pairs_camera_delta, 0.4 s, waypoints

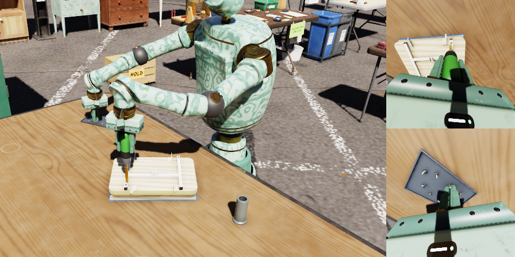R -469 -46 1819, -12 83 54, -84 21 -50, 2. L -222 64 1254, -5 88 47, -97 -15 17, 33. Base. Camera 849, 6 -88 -47

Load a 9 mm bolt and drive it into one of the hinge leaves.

R: position x=+5 y=-21 z=-14 rotation rx=-0.7 ry=-7.8 rz=-4.8 grip=-2 | L: position x=+0 y=-19 z=+25 rotation rx=+1.8 ry=+0.7 rz=-0.2 grip=-10 | base forward=+0 left=+0 turn_left=+0.0
